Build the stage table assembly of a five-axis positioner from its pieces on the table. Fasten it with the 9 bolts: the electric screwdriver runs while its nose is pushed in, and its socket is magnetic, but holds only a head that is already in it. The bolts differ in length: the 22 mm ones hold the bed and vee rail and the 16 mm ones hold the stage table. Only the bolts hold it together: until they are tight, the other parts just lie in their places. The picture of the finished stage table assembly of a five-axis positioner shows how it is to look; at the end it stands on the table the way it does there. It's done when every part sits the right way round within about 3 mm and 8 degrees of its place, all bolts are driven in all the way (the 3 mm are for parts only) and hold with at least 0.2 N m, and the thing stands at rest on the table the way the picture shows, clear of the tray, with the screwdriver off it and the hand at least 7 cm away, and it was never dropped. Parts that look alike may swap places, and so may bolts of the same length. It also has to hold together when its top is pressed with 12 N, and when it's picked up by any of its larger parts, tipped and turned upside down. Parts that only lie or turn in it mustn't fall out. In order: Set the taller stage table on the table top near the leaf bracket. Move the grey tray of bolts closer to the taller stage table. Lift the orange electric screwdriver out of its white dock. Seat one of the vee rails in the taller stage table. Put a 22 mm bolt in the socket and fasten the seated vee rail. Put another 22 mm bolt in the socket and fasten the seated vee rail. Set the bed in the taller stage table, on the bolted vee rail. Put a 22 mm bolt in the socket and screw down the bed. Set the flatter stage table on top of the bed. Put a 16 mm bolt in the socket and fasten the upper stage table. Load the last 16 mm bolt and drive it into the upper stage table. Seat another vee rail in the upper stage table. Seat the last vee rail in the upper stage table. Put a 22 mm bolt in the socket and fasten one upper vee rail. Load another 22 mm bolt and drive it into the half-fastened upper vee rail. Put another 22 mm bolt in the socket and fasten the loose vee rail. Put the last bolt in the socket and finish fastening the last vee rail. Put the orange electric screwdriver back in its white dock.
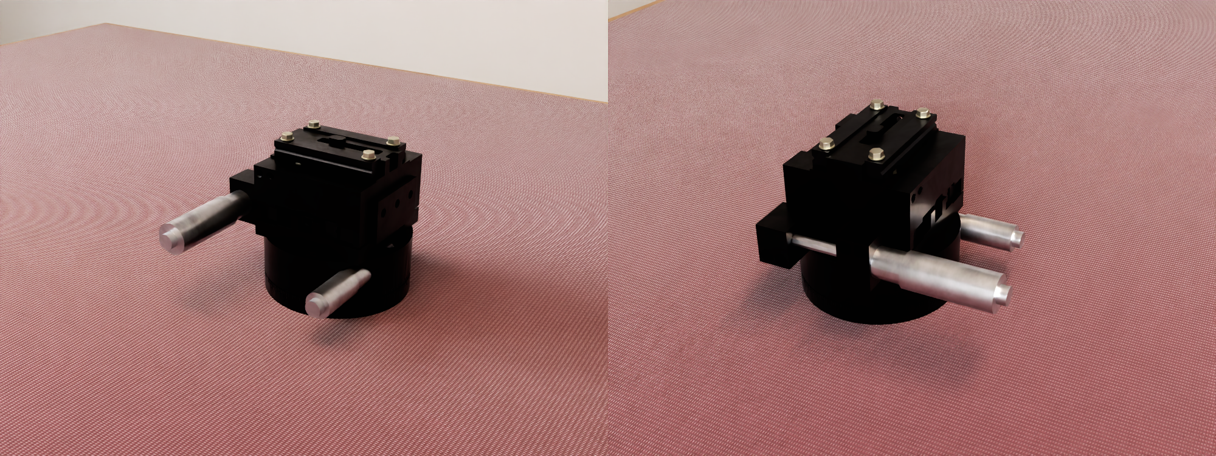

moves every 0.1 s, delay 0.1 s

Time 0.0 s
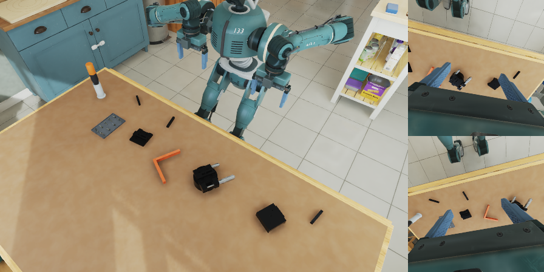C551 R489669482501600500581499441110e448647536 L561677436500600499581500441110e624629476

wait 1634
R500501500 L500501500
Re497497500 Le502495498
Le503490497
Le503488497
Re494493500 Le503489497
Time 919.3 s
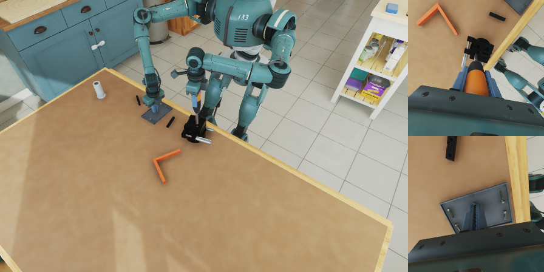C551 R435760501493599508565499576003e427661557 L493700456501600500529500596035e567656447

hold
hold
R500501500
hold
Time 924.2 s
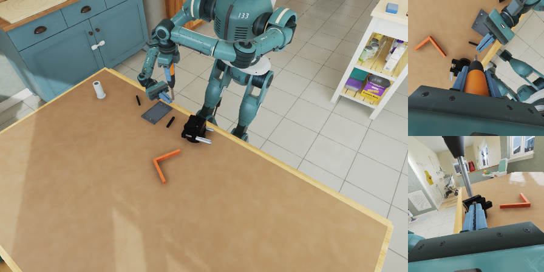C551 R461727484567503426426501433003e437706596 L464688483501600500529500596035e536647464

R503499497
R502500498
hold
hold
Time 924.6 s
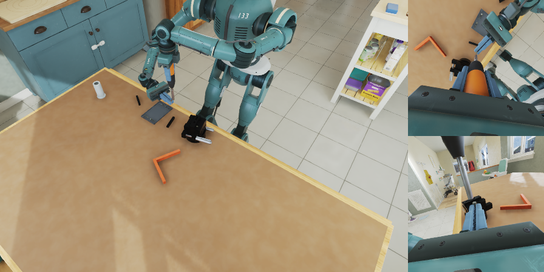C551 R463726483567503426426500433003e437706595 L464688483501600500529500596035e536647464

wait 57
L499499501
L496499502
L494500502
L494501502
L496501501
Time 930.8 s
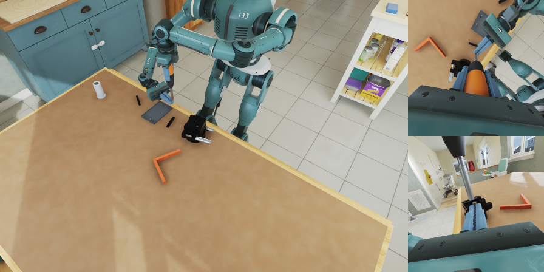C551 R463726483567503426426500433003e437706595 L462688483501600500529500596035e534647466

L498501500
L500501500
L500501500
L500501500
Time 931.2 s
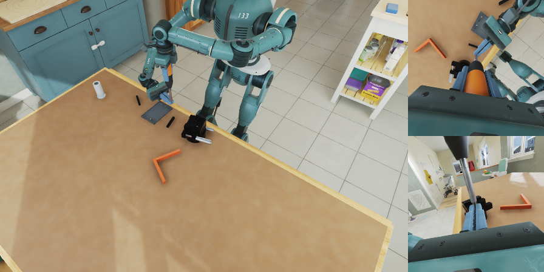C551 R463726483567503426426500433003e437706595 L462689483501600500529500596035e534647466

L501501500
L501500500500490500500
R500499500 L501500499500474500500
L501500500500464500500
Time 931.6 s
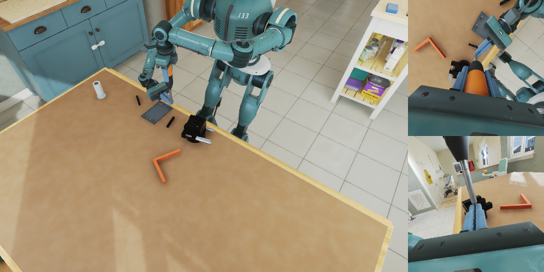C551 R463726483567503426426500433003e437706595 L462689483501600500523500597035e534648466

L500500501500461500500
L500499501500461499500
L499499501500461499500
L499500500500461500500
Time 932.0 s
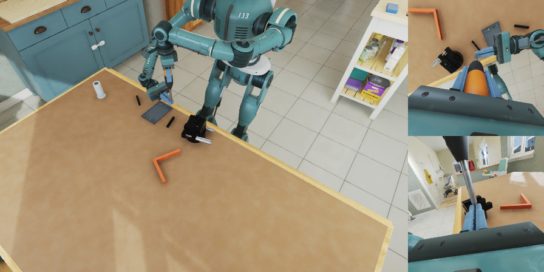C551 R463726483567503426426500432003e437706595 L462689483501600501468500595035e534647466

L499499499500461500500
L500499499500460500500
L501498500500461500500
L501499500500474501500
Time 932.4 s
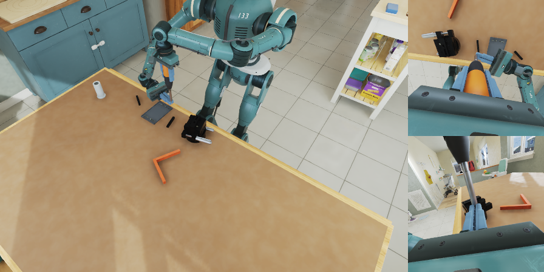C551 R463726483567503426426500433002e437706595 L461690483501600501420500560035e534647466

L501500500500493500500
L500500500500503500500
hold
hold
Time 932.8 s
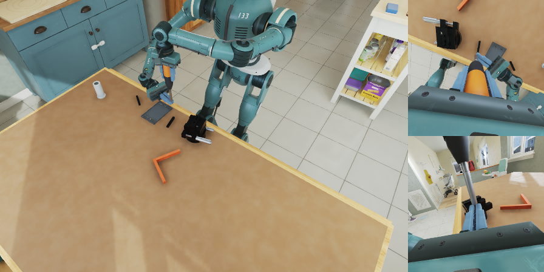C551 R463726483567503426426500433003e437706595 L462690483500600501410500543035e534647466

hold
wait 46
R500500500499500500514
R500500500499500500510
hold
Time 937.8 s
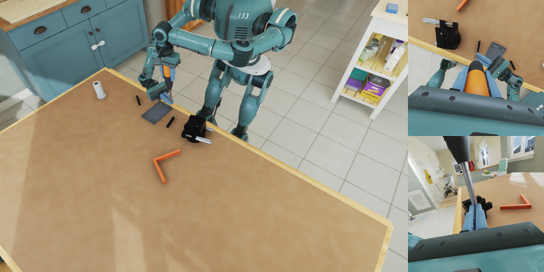C551 R463726483567503426426499433010e437706595 L462690483500600501410499544035e534647466

hold
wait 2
R500500501
R495500506
R489499512
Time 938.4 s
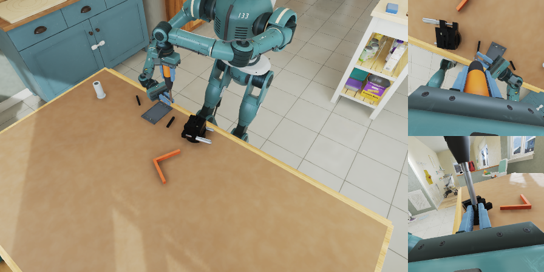C551 R462726484567503426426499433013e437706596 L462690483500600501410499544035e534647466

R487499514
R489499512
R492499509 L503498499500504500500
R495500506 L507497497500509500500
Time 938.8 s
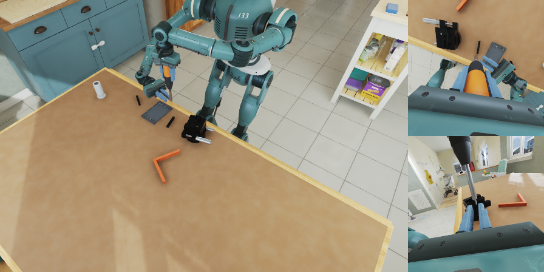C551 R457726489567503426426499433013e436704600 L462690482500600501411499546035e535647465

R497500504 L513498493500518500500
R498500503 L518500490500526500500
L522502487500532500500
L524503486500536500500
